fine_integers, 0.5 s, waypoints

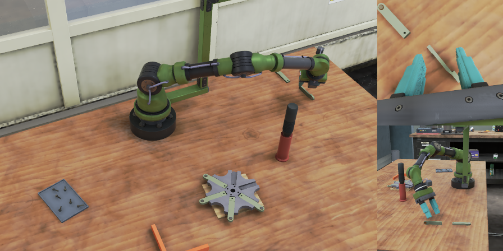R 94 619 59, -49 31 -82, 52 85 1, 48. Camera 1294 -541 1290, -65 35 -68, 45 89 3
9364,61897,5909,-6917,-24503,-2267,4815

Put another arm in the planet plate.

9401,62033,3772,-6919,-24505,-2266,4115
